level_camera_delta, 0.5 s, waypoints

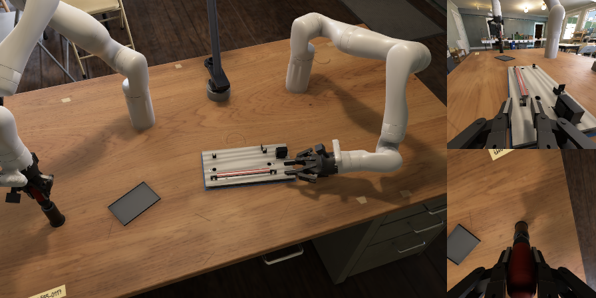R -536 939 610, 0 100 0, -100 0 3, 32. L 229 1049 782, -97 23 5, 6 0 100, 30. Camera 1109, 0 77 63, 100 0 0

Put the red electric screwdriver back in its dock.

R500514500500498501468 L500500500500500500500
